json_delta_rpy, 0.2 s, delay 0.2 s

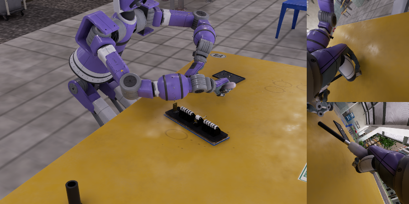R 660 25 34, 45 37 -81, -1 91 41, 0, tips 35 65 102, 20 41 65, 5 40 64, -10 38 58. L 463 59 8, 28 -11 -95, 34 94 0, 0, tips 19 -41 106, 19 -54 107, 6 -45 63, -10 -43 56. Base. Camera 1275 -1522 905, -49 73 -48, 84 54 -3

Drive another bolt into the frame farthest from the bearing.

{"right": {"position": {"x": -3.1, "y": 0.3, "z": -3.8}, "rotation": {"roll": 0.0, "pitch": 0.1, "yaw": -0.2}}}
